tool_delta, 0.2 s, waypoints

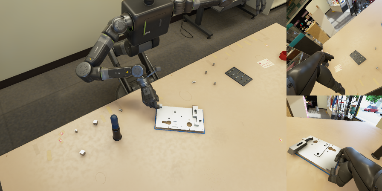R 84 1009 777, 47 88 1, 4 -1 -100, 12, tips 17 28 106, 17 67 108, 6 43 73, -10 40 66, -22 39 59. L 622 689 1244, 0 100 0, -54 0 84, 96, tips 15 12 123, 21 -106 124, 4 -106 125, -13 -107 122, -28 -104 102. Base. Camera 1057, 0 77 64, 100 0 0

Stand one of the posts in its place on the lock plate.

R491503493505485489501t500500500i500500500m500500501r500500501l501500501 L500500500500500500500 B500500500
